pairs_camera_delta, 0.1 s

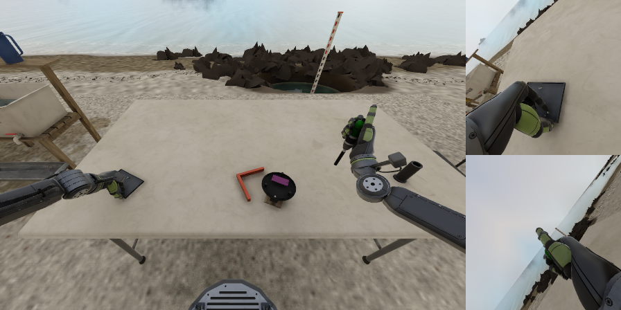R 344 -114 523, -54 -72 43, 84 -51 20, 0, tips 68 94 80, 22 47 83, 6 36 71, -12 35 71, -28 43 74. L -449 145 663, 0 71 70, 24 68 -69, 14, tips 15 -22 125, 16 -58 126, 6 -43 74, -10 -40 66, -21 -39 60. Base. Head 0 45. Camera 592, 0 -71 -71

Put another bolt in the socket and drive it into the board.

R: position x=+0 y=+0 z=-1 rotation rx=-0.1 ry=+0.1 rz=-0.1 thumb thumb_x=-4 thumb_y=+2 thumb_z=+0 index index_x=+0 index_y=-1 index_z=-2 middle middle_x=+0 middle_y=+2 middle_z=-2 ring ring_x=+0 ring_y=+1 ring_z=-3 little little_x=+0 little_y=+0 little_z=-2 | L: position x=+1 y=+2 z=+1 rotation rx=+0.1 ry=+0.0 rz=+0.0 grip=-7 thumb thumb_x=+0 thumb_y=-7 thumb_z=+0 index index_x=+0 index_y=+2 index_z=+0 middle middle_x=+0 middle_y=+0 middle_z=+0 ring ring_x=+0 ring_y=+0 ring_z=+0 little little_x=+0 little_y=+0 little_z=+0 | base forward=+0 left=+0 turn_left=+0.0
